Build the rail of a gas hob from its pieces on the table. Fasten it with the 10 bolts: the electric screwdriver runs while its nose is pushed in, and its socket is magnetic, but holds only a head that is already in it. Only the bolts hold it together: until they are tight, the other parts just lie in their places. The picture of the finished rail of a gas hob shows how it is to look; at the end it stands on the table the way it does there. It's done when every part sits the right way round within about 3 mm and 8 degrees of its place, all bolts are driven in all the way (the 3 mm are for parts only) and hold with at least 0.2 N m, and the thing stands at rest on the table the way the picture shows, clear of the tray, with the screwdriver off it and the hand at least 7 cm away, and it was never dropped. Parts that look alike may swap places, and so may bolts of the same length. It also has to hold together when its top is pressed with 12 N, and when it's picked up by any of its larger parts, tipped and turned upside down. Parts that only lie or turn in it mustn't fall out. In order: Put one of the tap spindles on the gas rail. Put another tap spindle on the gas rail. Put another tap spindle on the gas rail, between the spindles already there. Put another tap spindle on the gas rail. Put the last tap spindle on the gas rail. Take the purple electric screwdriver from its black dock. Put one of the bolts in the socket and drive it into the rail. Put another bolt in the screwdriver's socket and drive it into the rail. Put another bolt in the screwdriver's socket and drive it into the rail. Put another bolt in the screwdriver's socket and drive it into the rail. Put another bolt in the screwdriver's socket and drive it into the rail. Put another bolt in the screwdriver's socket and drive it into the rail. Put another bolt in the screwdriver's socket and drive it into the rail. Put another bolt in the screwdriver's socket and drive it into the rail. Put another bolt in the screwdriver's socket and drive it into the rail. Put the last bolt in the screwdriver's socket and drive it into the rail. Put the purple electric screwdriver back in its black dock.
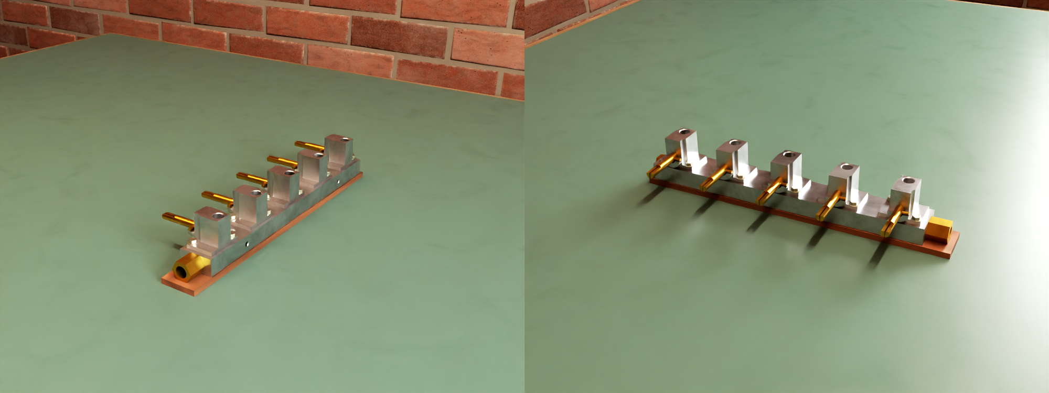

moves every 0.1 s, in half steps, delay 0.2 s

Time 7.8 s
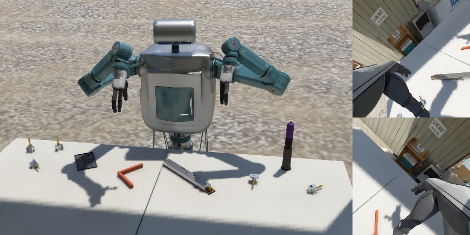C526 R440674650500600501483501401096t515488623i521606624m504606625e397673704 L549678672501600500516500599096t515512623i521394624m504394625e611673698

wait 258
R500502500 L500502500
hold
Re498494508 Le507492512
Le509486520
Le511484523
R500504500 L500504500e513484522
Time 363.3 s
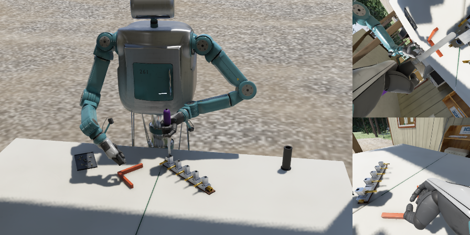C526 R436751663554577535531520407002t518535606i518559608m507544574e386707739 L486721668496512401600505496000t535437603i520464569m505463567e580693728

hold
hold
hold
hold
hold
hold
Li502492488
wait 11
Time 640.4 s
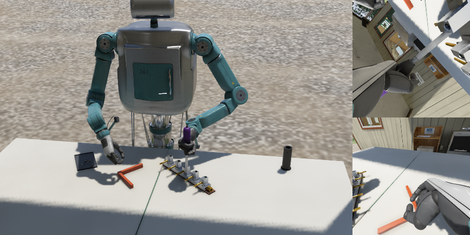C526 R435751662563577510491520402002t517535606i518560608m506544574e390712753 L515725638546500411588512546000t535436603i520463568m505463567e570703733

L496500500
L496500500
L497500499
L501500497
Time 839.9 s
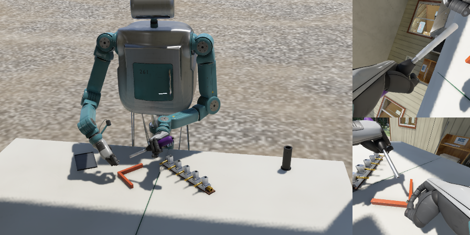C526 R427756664546585524525514404000t518540606i519553608m507545563e386710747 L477737642522561424539566564000t535436603i520463568m505463567e536716738

R534490491506530487500e529508513
R531488493503516494500e508502502
R523490496501508497500
R514494496
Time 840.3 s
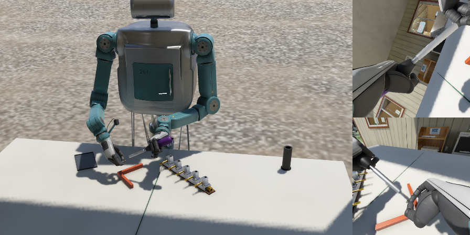C526 R436753662562578513496519402000t518540606i519553608m507545563e394713752 L477737642521561424539566564000t535436603i520463568m505463567e535716738

R510496497501502497500e501498497 L501500502
R508496498502502499500e492496495
R504498500500502500500
hold
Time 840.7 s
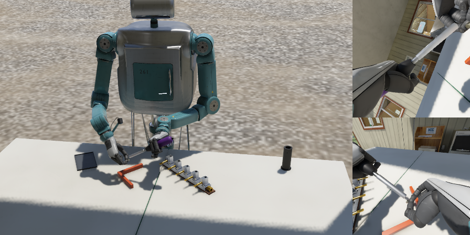C526 R440752661564576511492520402000t518540606i519553608m507545563e395713751 L477737642521561424539566564000t535436603i520463568m505463567e536716738

hold
hold
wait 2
Rt501508495i501493495m500500501
Rt501513491i502488492
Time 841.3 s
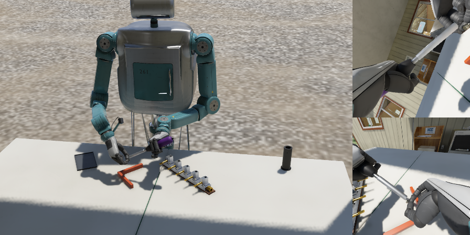C526 R440752661564576510491520402000t518540606i519553608m507545563e394713751 L477737642521561424539566564000t535436603i520463568m505463567e536715738

Rt502515490i503486491
Rt502516490
Rm500500499
Ri503486490
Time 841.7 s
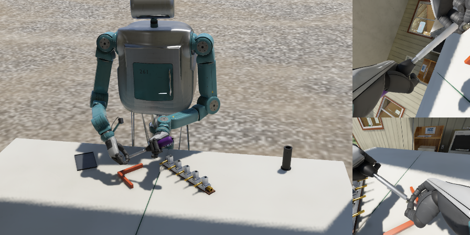C526 R440752661564576510491520402000t518540606i519553608m507545564e394713751 L477737642521561424539566564000t535436603i520463568m505463567e536715738

hold
Lm501490489
hold
hold
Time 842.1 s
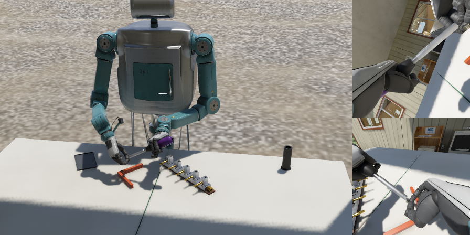C526 R440752661564576510491520402000t518540606i519553608m507545563e394713751 L477737642521561424539566564000t535436603i520463568m505463567e536715738

hold
hold
hold
hold
hold
Lm500490490
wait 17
Rt502516489
hold
hold
hold
hold
hold
hold
hold
hold
hold
hold
Lm500490490
hold
hold
R498498501
R495490503
R493482504
R497484502
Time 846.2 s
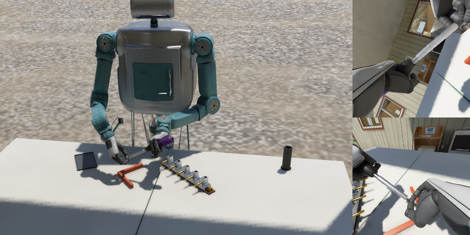C526 R440752661564576510491520402000t518540606i519553608m507545563e394713751 L477737642521561424539566564000t535436603i520463568m505463567e536715738

R500490500
R502492499
R504492500
R507494500
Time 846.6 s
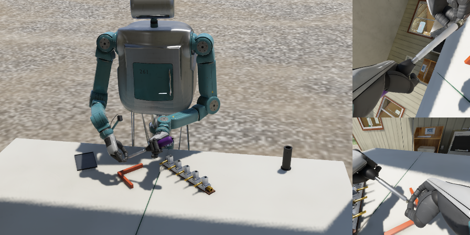C526 R439749661564576510491520402000t518540606i519553608m507545563e393713752 L477737642521561424539566564000t535436603i520463568m505463567e536715738

R509494499
R511492498 Li502492489
R512492497
R517492497i503486490
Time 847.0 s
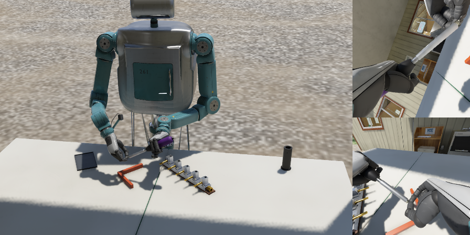C526 R440747661564576510491520402000t517541606i519553608m507545563e394713751 L477737642521561424539566564000t535436603i520463568m505463567e536715738

R517492497 L495500503
R515492498
R512492497
R511492498
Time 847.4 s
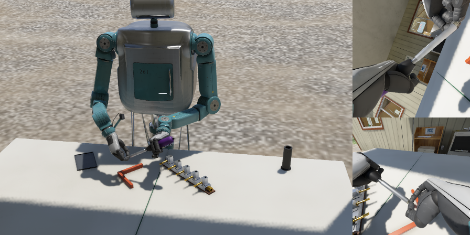C526 R442747661564577510491520403000t516541606i519554608m507545563e395713751 L478737642520562424539566564000t535436603i520463568m505463567e536715738

R506494499
R502498499
R497504499
R497502499t503515489
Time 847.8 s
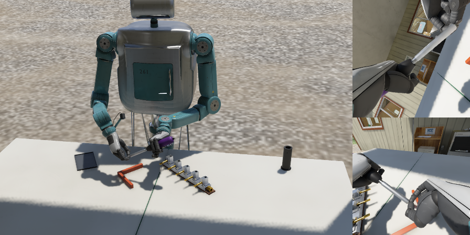C526 R442746660564577510491520403000t517541606i519554608m507545563e395713750 L477737642520562424539566564000t535436603i520463568m505463567e536715738

Li501492489
hold
hold
hold
